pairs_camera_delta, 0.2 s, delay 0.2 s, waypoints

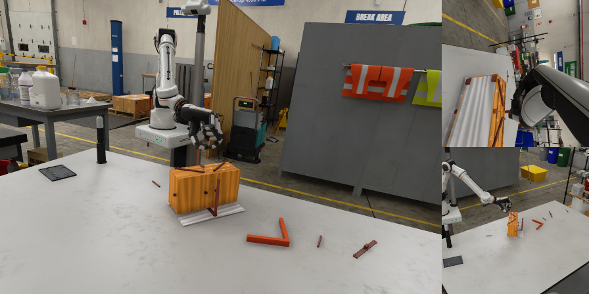R -45 10 949, 15 90 -41, 99 -13 7, 0, tips 24 55 154, 26 77 156, 9 62 101, -14 57 89, -30 56 81. Base. Camera 503, 10 -95 -30

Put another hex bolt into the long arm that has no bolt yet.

position x=+39 y=+13 z=+4 rotation rx=+4.7 ry=-15.9 rz=+1.8 thumb thumb_x=+0 thumb_y=+1 thumb_z=+0 index index_x=+0 index_y=-1 index_z=+1 middle middle_x=+0 middle_y=+0 middle_z=+0 ring ring_x=+0 ring_y=+0 ring_z=+0 little little_x=+1 little_y=+0 little_z=+1 | base forward=+0 left=+0 turn_left=+0.0
